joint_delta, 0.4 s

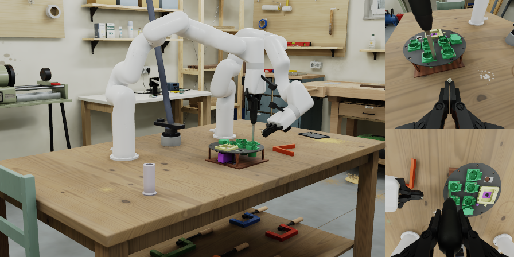R joints 75 21 -35 92 12 71 35, 451 79 239, 1 -1 -100, 5 -100 1, 31. L joints -20 20 12 130 53 74 -149, 437 198 99, -23 -85 -48, -96 26 0, 2. Camera 1681 -1496 498, -70 69 -18, 70 72 0

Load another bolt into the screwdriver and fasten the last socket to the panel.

R502499500513499487501469 L513542530477558513496498
